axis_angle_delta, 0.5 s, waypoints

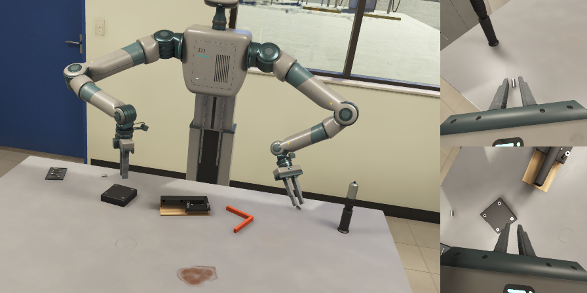R 538 -267 148, 0 0 -100, 84 54 0, 21. L 327 466 31, 56 44 -70, 62 -79 0, 28. Camera 2166 275 1020, -92 -9 -39, -14 99 10

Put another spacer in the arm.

right position: 0.0 0.0 0.0
left position: 0.0 0.2 -1.2; rotation: 0.14 -0.05 -0.99 0.7
